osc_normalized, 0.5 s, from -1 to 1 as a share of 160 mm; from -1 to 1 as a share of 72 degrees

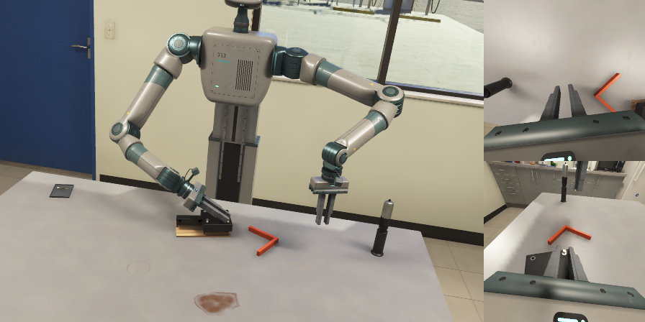R 498 71 78, -3 87 -49, 100 0 -6, 19. L 538 425 148, 0 0 -100, 38 -92 0, 21. Camera 2166 275 1020, -92 -9 -39, -14 99 10

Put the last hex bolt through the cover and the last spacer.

[-0.032, -0.184, 0.209, -0.028, 0.073, -0.044, 0.66, 0.000, 0.000, 0.000, 0.000, 0.000, 0.000, 0.68]
